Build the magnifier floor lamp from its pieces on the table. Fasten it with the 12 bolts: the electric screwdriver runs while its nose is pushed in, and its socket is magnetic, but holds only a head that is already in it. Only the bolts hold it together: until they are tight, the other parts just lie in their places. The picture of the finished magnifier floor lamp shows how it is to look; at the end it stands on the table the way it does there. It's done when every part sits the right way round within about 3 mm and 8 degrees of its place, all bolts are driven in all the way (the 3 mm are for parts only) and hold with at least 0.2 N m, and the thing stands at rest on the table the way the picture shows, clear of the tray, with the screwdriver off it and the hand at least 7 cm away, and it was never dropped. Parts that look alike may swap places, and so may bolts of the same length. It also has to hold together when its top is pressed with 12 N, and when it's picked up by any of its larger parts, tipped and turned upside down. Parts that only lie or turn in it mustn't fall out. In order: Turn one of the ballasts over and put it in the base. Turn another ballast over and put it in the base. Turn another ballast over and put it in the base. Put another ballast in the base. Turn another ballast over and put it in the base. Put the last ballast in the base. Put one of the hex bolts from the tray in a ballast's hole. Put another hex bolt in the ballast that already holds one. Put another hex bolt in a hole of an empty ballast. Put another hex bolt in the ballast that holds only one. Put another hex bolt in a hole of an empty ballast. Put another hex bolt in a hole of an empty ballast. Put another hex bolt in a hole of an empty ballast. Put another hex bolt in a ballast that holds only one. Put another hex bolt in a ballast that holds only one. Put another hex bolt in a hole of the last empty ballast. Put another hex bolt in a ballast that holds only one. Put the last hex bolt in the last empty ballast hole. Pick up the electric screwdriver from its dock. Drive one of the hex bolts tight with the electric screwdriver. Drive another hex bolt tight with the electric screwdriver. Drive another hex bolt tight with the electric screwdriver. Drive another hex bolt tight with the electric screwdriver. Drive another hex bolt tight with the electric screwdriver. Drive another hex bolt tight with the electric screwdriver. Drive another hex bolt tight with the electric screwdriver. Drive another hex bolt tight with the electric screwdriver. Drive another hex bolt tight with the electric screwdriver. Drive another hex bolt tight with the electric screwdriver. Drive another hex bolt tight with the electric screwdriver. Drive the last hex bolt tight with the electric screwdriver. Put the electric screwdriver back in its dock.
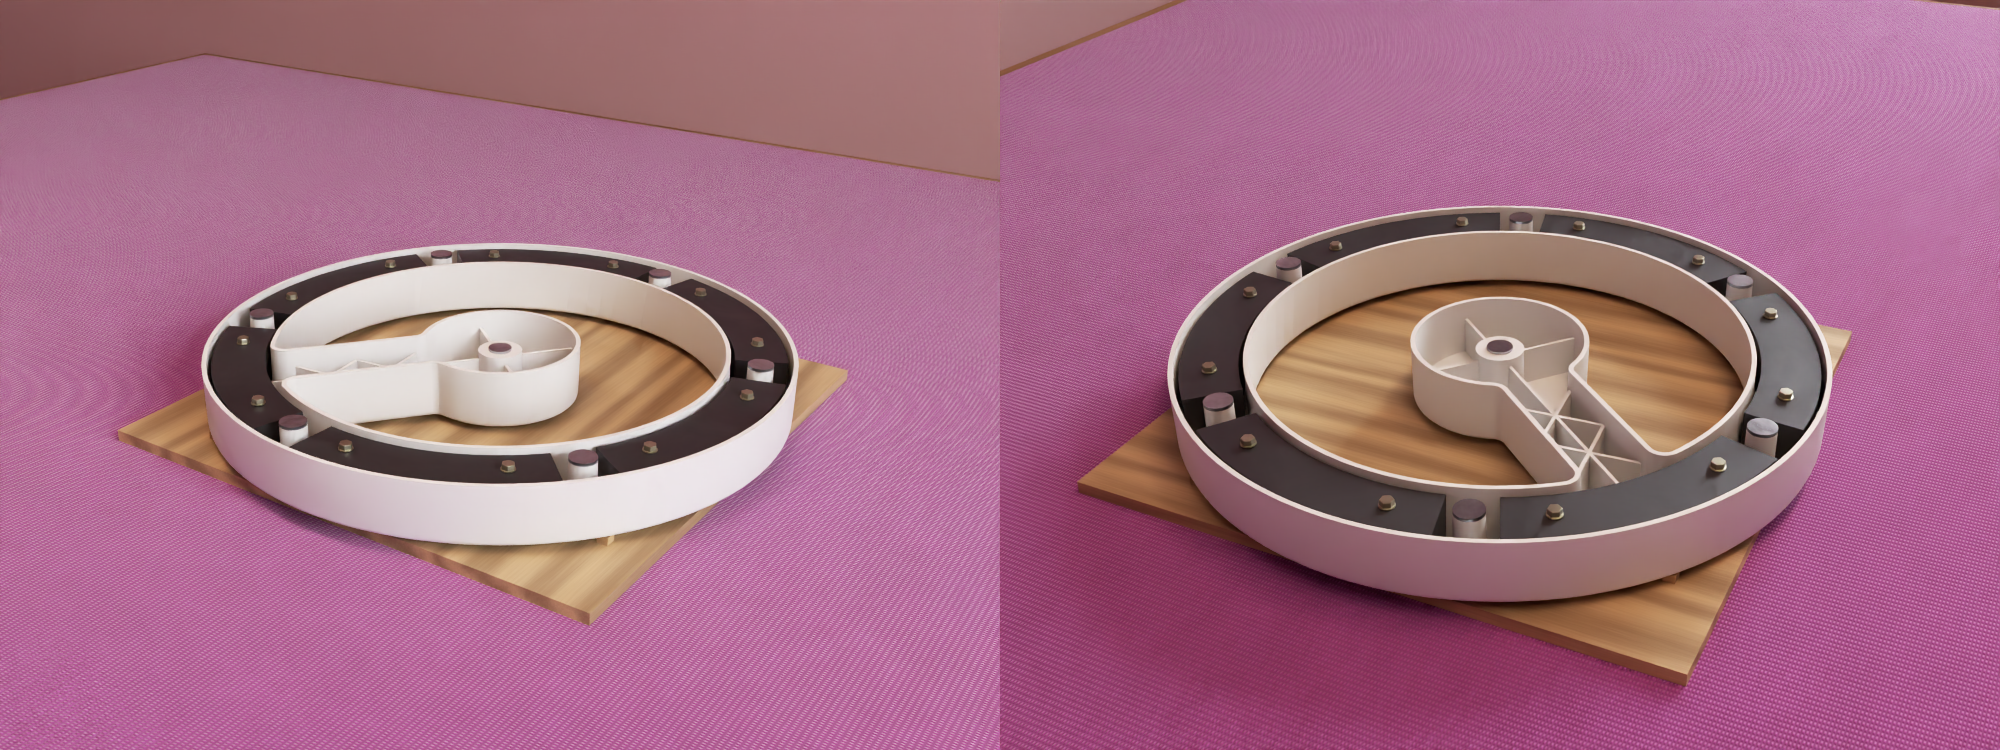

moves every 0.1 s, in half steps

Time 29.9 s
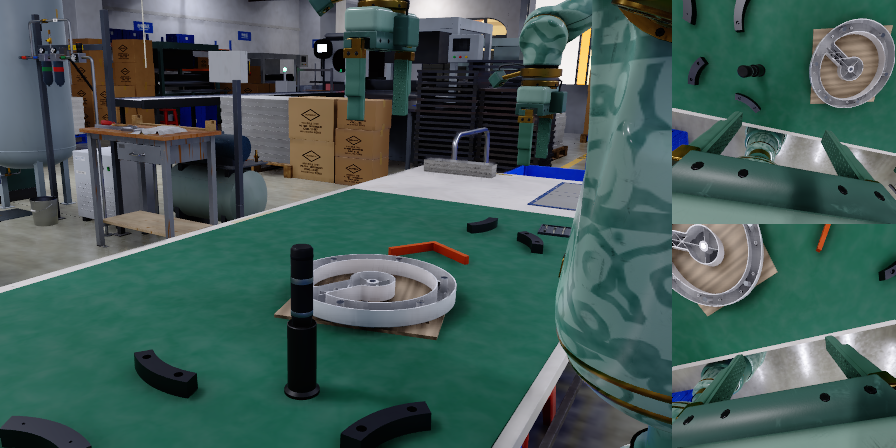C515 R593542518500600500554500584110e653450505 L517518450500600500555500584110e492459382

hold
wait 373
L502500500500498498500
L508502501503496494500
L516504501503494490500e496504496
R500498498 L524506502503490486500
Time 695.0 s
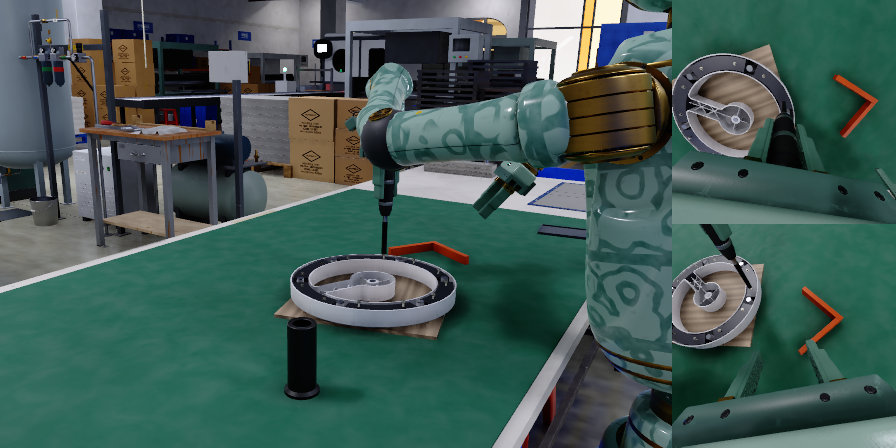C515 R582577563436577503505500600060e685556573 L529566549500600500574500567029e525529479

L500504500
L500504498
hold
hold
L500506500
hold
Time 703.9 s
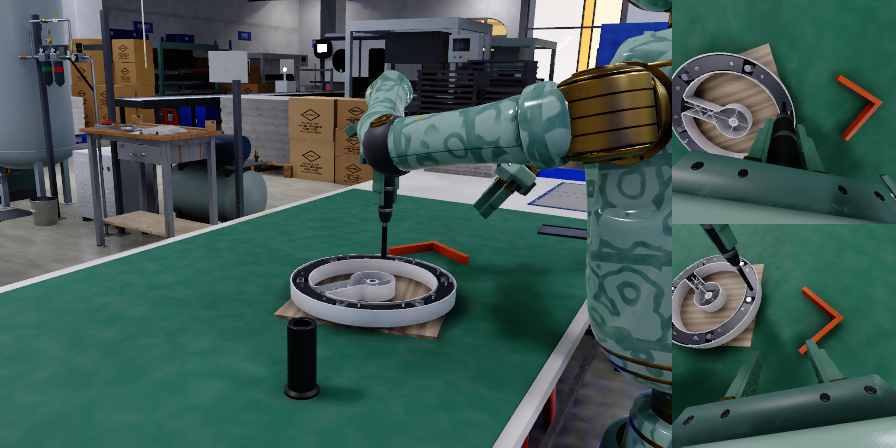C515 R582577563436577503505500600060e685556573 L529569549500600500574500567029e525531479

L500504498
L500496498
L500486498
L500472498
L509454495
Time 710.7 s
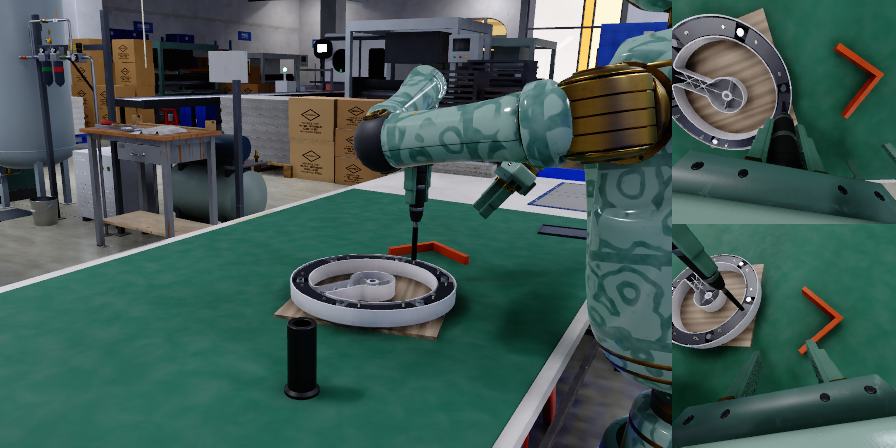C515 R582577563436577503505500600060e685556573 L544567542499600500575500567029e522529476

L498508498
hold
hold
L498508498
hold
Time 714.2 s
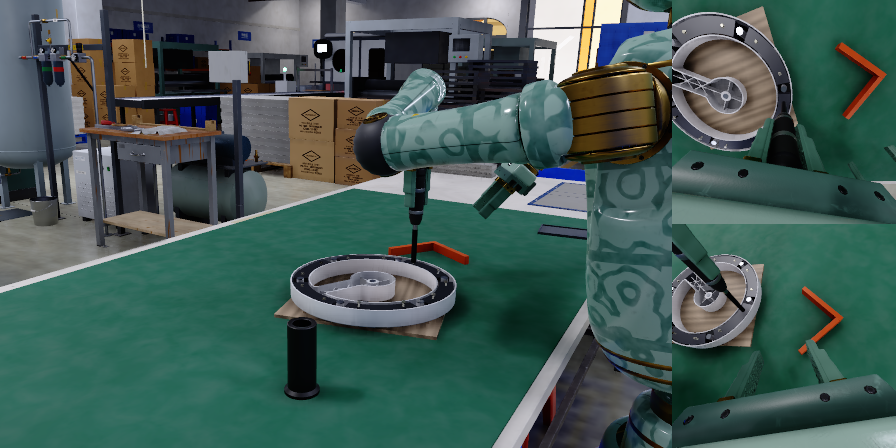C515 R582577563436577503505500600060e685556573 L544568542500600500574500567029e521531475

hold
hold
hold
L500506498
L500508498
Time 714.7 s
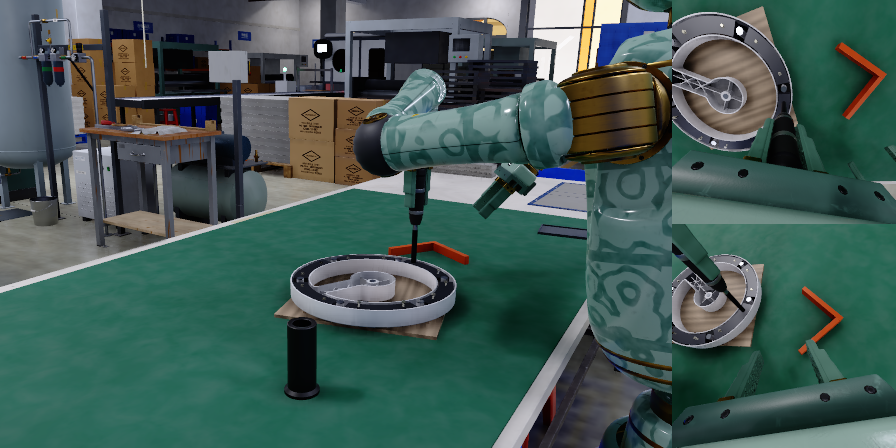C515 R582577563436577503505500600060e685556573 L544568542500600500574500567029e521531475

hold
hold
hold
hold
hold
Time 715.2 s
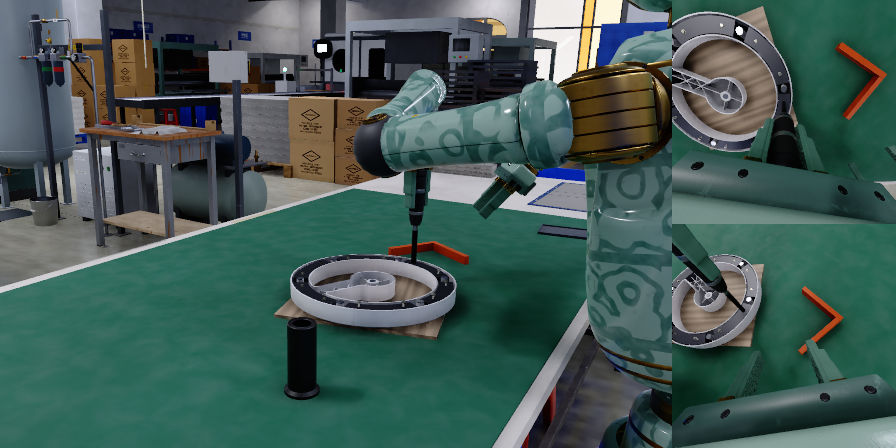C515 R582577563436577503505500600060e685556573 L544568542500600500574500567029e521531475

hold
L498508498
hold
hold
hold
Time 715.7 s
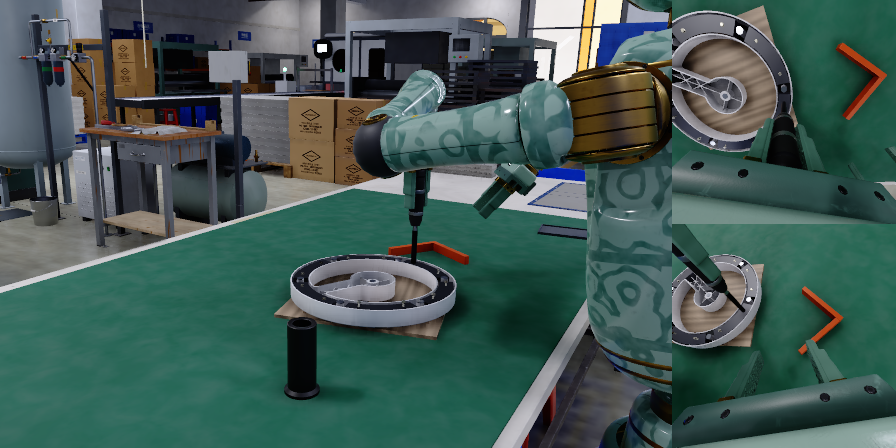C515 R582577563436577503505500600060e685556573 L544569542500600501574500567029e521531475

hold
L500508498
L500498500500500500500
hold
hold
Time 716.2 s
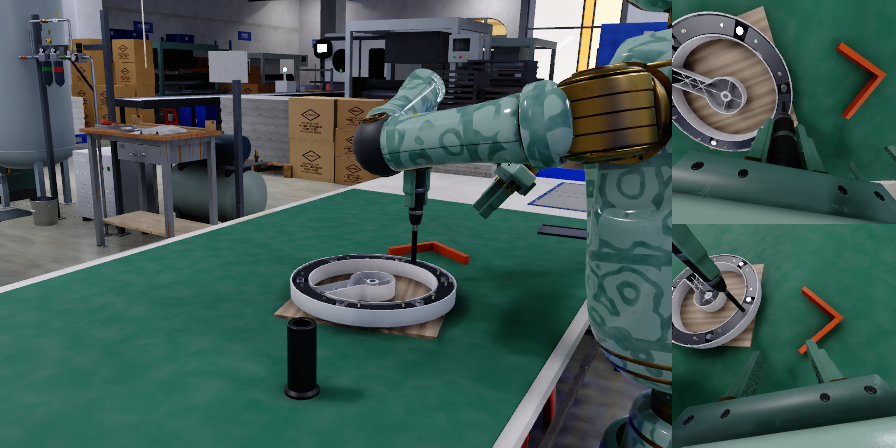C515 R582577563436577503505500600060e685556573 L544568542500600500574500567029e521530475

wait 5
L500502498
L498496498500502502500
L498486498
L498468500
L502450496
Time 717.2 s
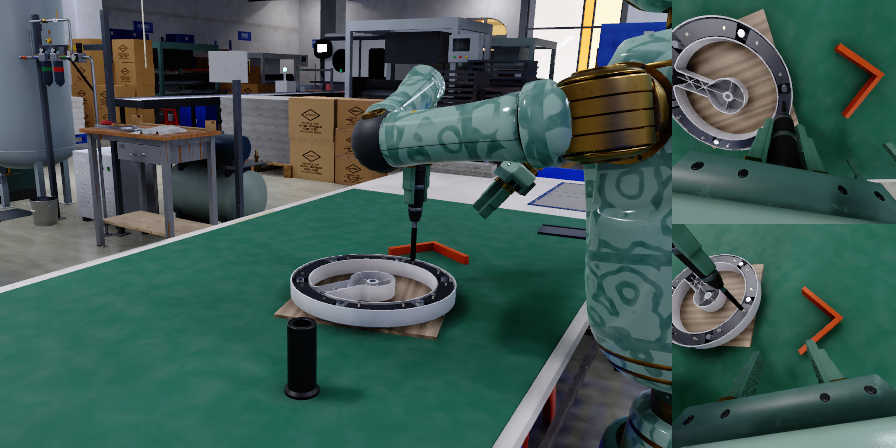C515 R582577563436577503505500600060e685556573 L544565542499600500575500566029e521528475

L520460474
L535478449
L540492439e478494472
L537498443
L528500460
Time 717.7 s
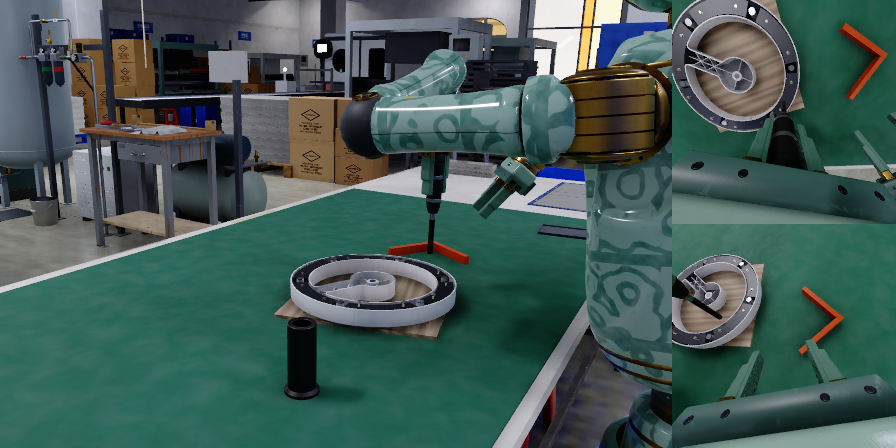C515 R582577563436577503505500600060e685557573 L552560530499600501575500566029e516523470

L516500475
L509498487
hold
hold
hold
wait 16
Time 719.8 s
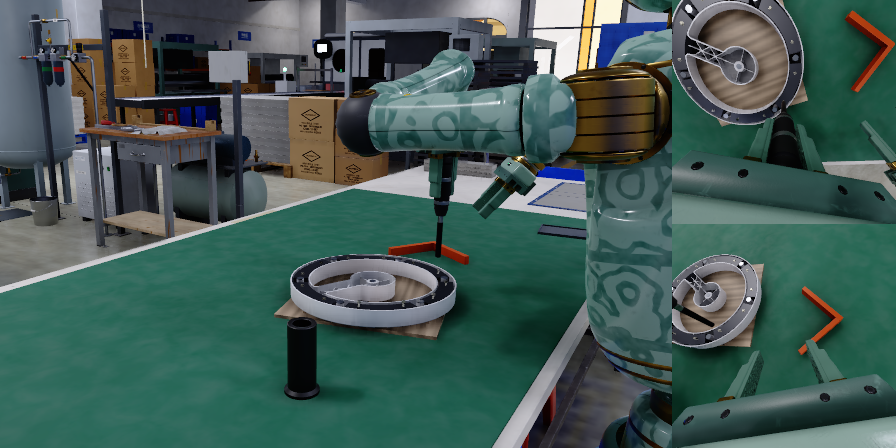C515 R582577563436577503505500600060e684557573 L554560527499600500575500566029e515522468

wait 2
L502504498
L504514496
L505522494
L504524496
L502518498
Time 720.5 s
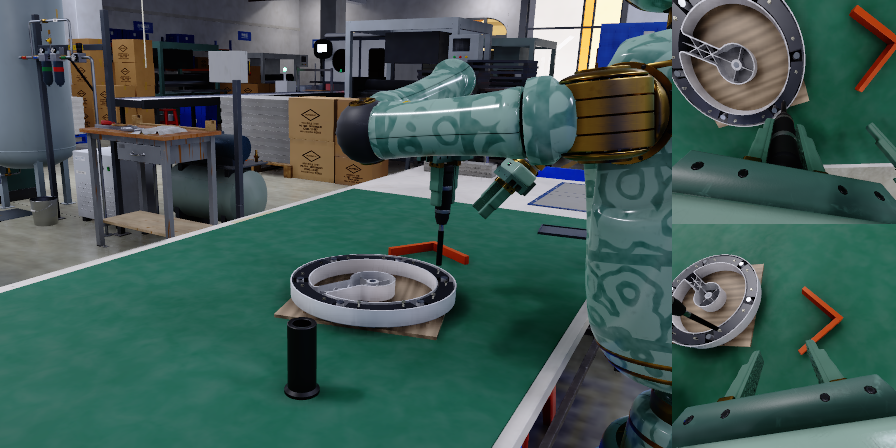C515 R582577563436577503505500600060e684557573 L555564526499600500575500566029e515525468

L502510498
L500504498
L500506498
hold
L500506498
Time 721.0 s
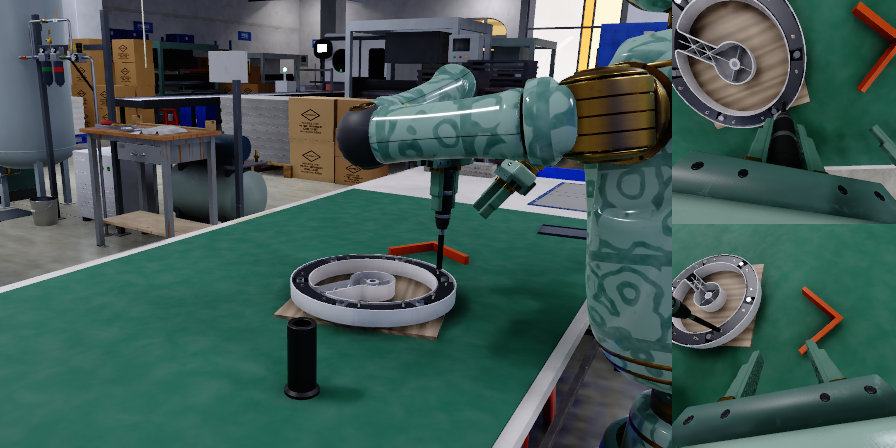C515 R582577563436577503505500600060e685557573 L555566526499600500575500566029e515526468

hold
hold
hold
L500506500
hold
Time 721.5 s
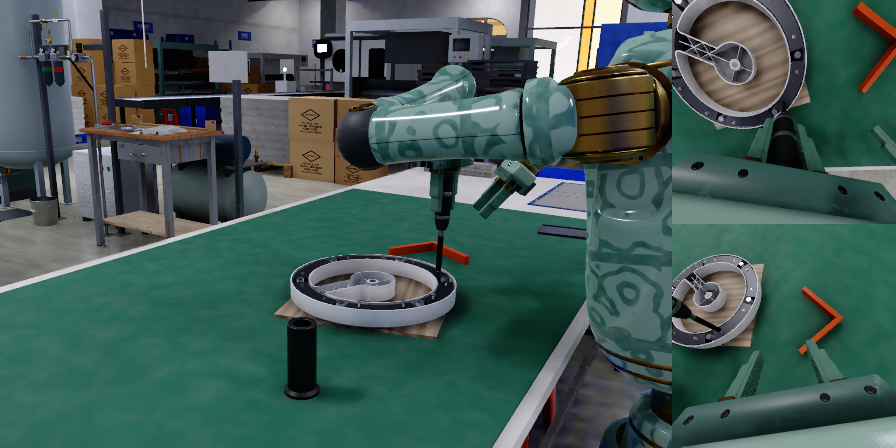C515 R582577563436577503505500600060e684557573 L555566526499600500575501566029e515527467

hold
L502502500500500498500
Le502512500
hold
hold
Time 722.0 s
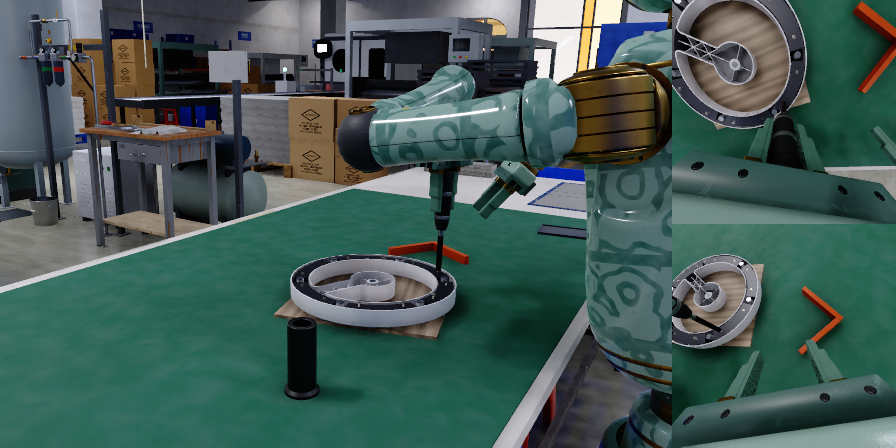C515 R582577563436577503505500600060e684557573 L554567526499600500575501566029e515528468

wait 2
L502504498
L502506498
L502508498
L502506498
hold
